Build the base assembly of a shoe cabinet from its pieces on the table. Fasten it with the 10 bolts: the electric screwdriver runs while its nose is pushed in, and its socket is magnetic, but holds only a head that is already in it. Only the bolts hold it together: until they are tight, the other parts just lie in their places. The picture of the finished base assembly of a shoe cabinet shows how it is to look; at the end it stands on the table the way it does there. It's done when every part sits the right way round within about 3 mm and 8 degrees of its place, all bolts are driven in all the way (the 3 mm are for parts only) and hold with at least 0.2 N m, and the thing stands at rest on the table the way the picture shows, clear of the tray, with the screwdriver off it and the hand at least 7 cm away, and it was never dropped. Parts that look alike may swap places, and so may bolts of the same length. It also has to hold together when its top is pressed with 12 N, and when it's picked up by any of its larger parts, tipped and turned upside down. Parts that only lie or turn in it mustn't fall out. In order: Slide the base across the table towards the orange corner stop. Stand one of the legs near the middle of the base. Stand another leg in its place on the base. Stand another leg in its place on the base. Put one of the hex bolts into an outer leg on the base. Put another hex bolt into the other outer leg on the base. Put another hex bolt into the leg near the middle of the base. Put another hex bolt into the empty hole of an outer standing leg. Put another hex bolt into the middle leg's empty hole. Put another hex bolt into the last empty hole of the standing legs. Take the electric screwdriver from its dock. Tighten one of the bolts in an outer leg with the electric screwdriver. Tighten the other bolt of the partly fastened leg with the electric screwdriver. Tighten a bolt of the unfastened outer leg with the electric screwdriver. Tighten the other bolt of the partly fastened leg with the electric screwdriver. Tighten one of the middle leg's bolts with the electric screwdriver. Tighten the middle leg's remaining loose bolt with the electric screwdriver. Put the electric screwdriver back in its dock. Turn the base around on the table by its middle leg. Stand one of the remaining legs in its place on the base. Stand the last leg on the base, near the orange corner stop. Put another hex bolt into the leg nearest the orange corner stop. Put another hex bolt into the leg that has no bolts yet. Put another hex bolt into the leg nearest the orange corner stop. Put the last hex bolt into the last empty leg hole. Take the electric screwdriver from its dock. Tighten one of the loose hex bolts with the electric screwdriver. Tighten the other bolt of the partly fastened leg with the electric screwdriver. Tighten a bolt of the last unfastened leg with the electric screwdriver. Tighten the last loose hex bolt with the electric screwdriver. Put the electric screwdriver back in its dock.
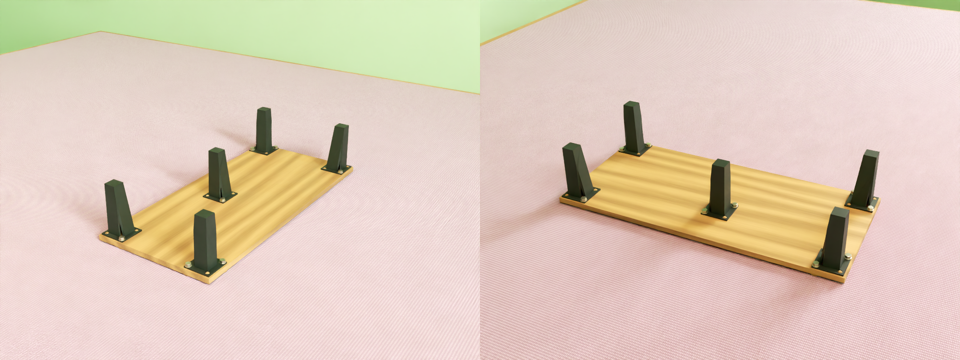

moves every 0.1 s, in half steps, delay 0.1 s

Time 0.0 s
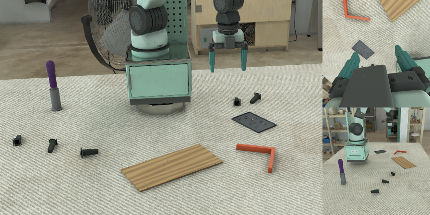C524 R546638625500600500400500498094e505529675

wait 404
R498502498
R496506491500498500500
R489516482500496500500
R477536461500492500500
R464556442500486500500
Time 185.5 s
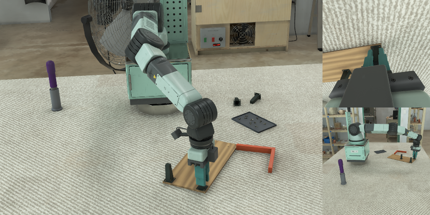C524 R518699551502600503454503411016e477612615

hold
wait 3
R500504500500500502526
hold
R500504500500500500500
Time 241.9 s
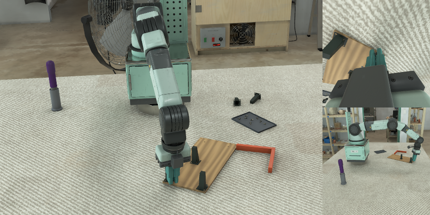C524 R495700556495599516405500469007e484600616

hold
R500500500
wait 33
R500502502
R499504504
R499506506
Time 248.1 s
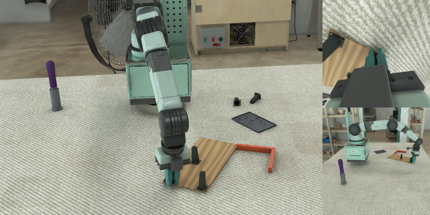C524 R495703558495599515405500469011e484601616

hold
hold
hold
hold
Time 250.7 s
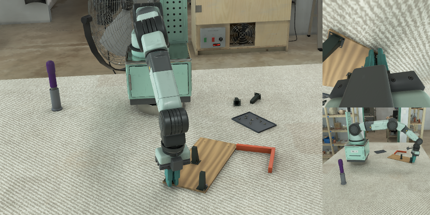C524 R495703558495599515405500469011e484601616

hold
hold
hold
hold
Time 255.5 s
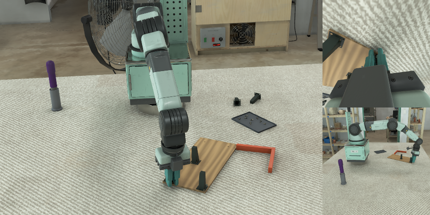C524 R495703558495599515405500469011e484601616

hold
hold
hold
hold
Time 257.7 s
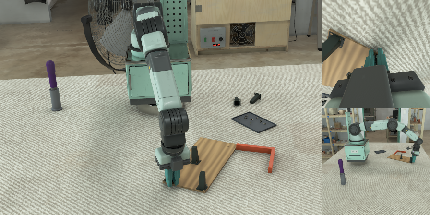C524 R495703558495599515405500469011e484601616

hold
hold
hold
hold
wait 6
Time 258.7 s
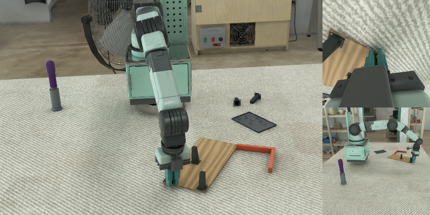C524 R495703558495599515405500469011e484601616

hold
hold
hold
hold
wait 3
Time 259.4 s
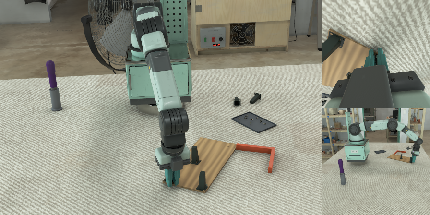C524 R495703558495599515405500469011e484601616

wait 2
R500498498
R501490494
R504476491
R513458486
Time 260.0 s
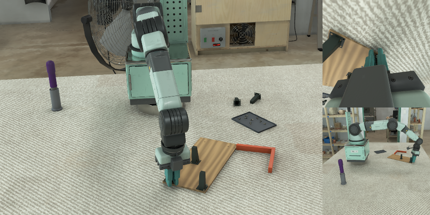C524 R495703558495599516405500469011e484601616

R522448490500502500500
R544458512496504499500
R561480542494506499500
R578492563490508498500
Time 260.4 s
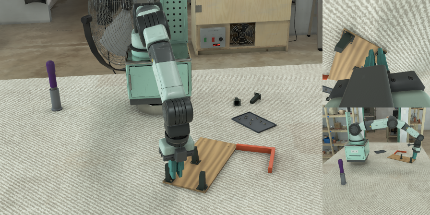C524 R499694557496599515405500470011e486595617

R578498574490508498506
R581498580490508498500
R579498580490508500500
R578500584488510500500
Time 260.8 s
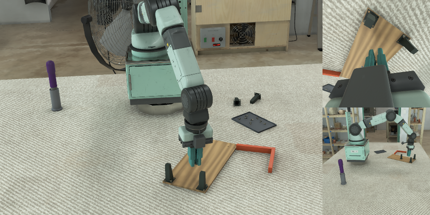C524 R515693571497600508403499476012e494580622

R570500582488510498500
R569500588490510498500
R568498590490508498500
R565500589488508500500
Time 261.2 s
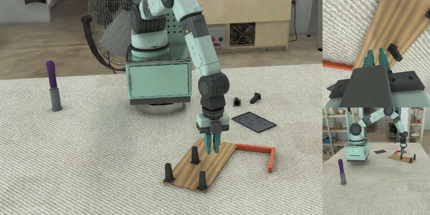C524 R530693588498600500401498483017e507569630

R564498593488510500500
R561498595488510500500
R556498592488510500500
R555498596486510497500
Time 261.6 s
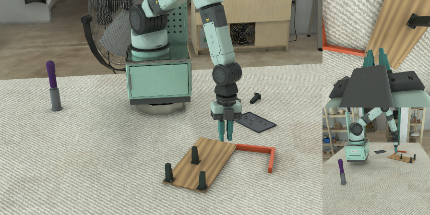C524 R543693607498600491401497490017e524562643

R551498597486512497500
R547500596486512499500
R546500600486512499500
R545500598486510499500
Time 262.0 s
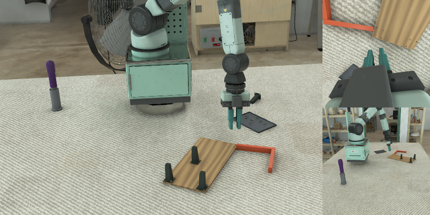C524 R554693627498598481400497498017e541559664

R548502601484512499500
R548502601484512499500
R544502602484512499500
R536502592486510499500
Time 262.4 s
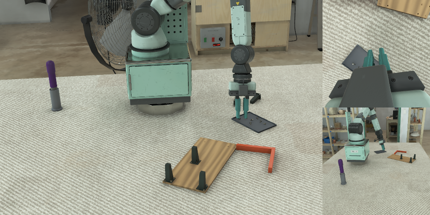C524 R563693647496596471400498507017e554561693

R526506576488508500500
R517520550492506499500
R508532522496504499500
R502532509
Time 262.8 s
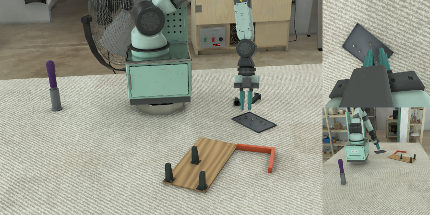C524 R569694662495593463401500513017e558567717

R502520502
R502508500
hold
R500500500
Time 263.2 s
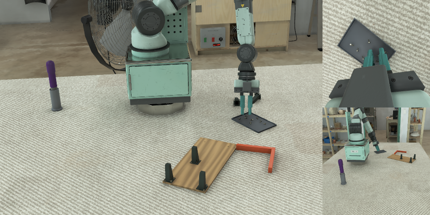C524 R569699663495593463401500514017e560571718

hold
hold
hold
hold
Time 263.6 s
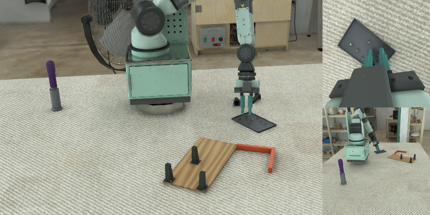C524 R569699663495593463401500514017e560571718

hold
hold
hold
hold
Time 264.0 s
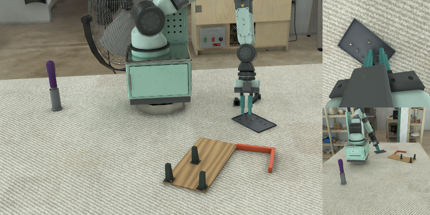C524 R569699663495593463401500514017e560571718

hold
hold
hold
hold
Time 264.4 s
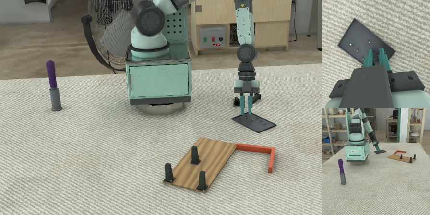C524 R569699663495593463401500514017e560571718

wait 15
Re501498494
R500506502496496501500
R500510502492494500500
R500512502490494500500
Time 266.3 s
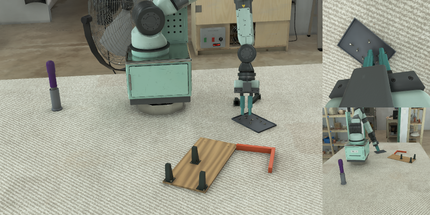C524 R569700664495592461401500512017e561571719

R500510500490494500500
R502510502492494500500
R500512500491494502500
R502510500494496501500
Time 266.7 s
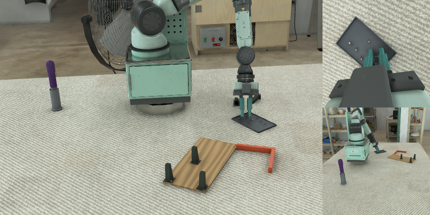C524 R569702664496589455400500508017e562577726

R500510500
R500508500
R498508500
R500500500
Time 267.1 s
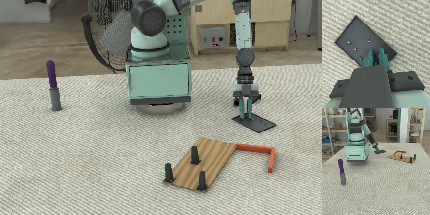C524 R569703664497588453400500507017e562580729

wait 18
R500500500500500500497
hold
hold
R500500500500500500497
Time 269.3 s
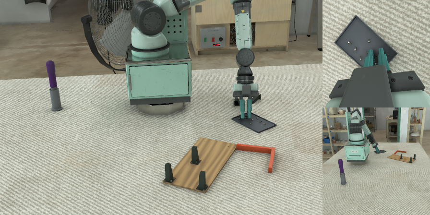C524 R569703664497588453400500507014e562580729

hold
R500500500500500500497
hold
hold
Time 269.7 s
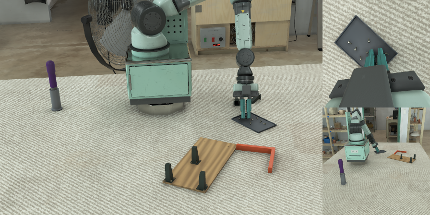C524 R569703664497588453400500507011e562580729

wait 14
R500498500
R500490498
R500484498500498500500
R500482500500496500500
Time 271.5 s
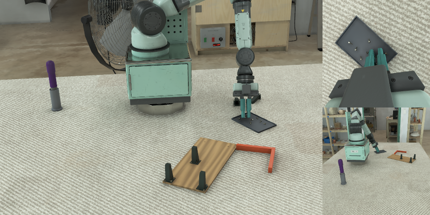C524 R569702664497588453400500507011e562579729

R502486502500488500500
R502492500502478500500
R502498500502468500500
R502500500502462500500
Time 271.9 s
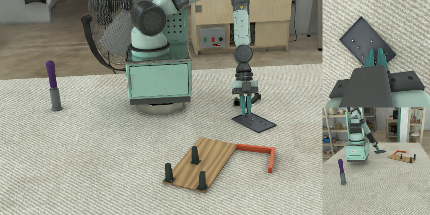C524 R570700664502589454400500496011e561576729

R504500501500460500500
R504500501498464500500
R502502500498472500500e502510511
R500508500498482500500
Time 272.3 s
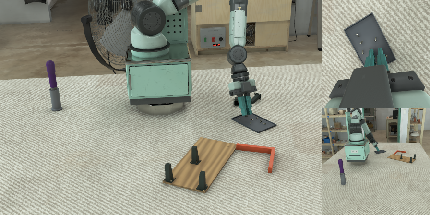C524 R570700664514588455405500470011e561575727

R500512500500492500500
R500512500
R500510500
hold
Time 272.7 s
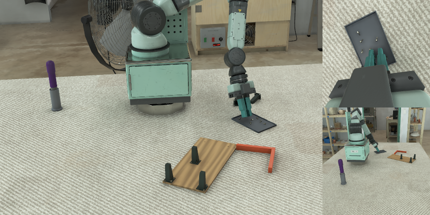C524 R570702664516588456406500465011e562578728

hold
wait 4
R500502500
R500506500
R500508500
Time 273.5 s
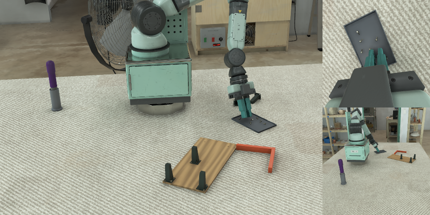C524 R571702664516588456406500465011e562579728

R500506500500500500507
hold
R500500500
hold
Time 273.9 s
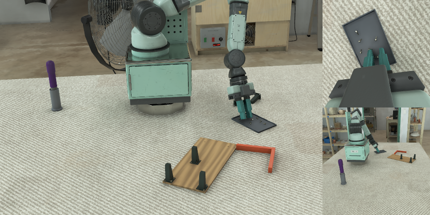C524 R570703664516588456406500465017e562580728

hold
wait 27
R500496500
R500486500
R500472500500498500500
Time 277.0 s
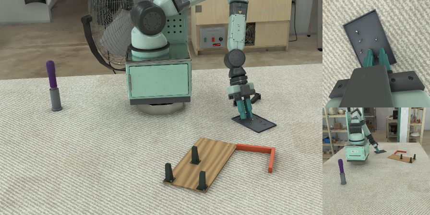C524 R570703664516588456406500465018e562579728

R502456500500494500500
R502450500501488504500
R502464500505480507500
R500484500506470509497
